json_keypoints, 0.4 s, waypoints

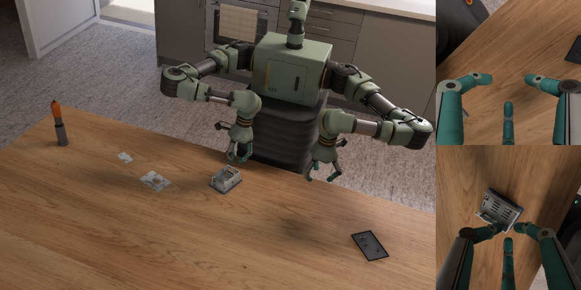R 384 -86 96, 19 -8 -98, -93 31 -21, 24, tips 0 -20 146, 17 10 147, -18 10 146. L 396 233 139, 0 0 -100, 11 99 0, 62, tips 0 39 141, 34 -19 141, -34 -19 141. Base. Camera 1614 310 1158, -74 -28 -61, -39 92 4
{"right": {"points": [361.6, -76.3, 213.4, 404.5, -92.9, 100.5, 363.9, -79.5, 91.5], "thumb": [0.0, -20.0, 146.3], "index": [16.8, 9.7, 146.7], "middle": [-17.5, 9.9, 146.3]}, "left": {"points": [396.6, 232.7, 259.2, 400.7, 273.4, 139.2, 391.7, 191.8, 139.2], "thumb": [0.0, 39.1, 141.0], "index": [33.8, -19.4, 140.6], "middle": [-33.9, -19.3, 140.9]}, "base": [0.0, 0.0, 0.000]}

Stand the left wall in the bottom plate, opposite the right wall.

{"right": {"points": [361.4, -76.0, 220.3, 405.7, -93.3, 108.0, 365.0, -79.9, 98.5], "index": [16.8, 9.6, 146.7], "middle": [-17.7, 9.8, 146.2]}, "left": {"points": [396.6, 232.6, 259.1, 400.7, 273.4, 139.1, 391.7, 191.7, 139.2], "thumb": [0.0, 39.5, 141.0], "index": [34.0, -19.3, 140.7], "middle": [-34.3, -19.5, 141.1]}, "base": [-0.1, -0.1, 0.000]}
